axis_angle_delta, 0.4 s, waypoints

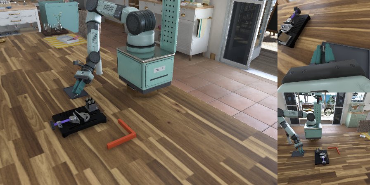R 346 -150 28, 70 41 -58, 43 -90 -12, 16. Camera 705 935 613, -51 -71 -47, -81 58 1

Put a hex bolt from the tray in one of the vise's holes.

position: 0.2 0.2 -0.2
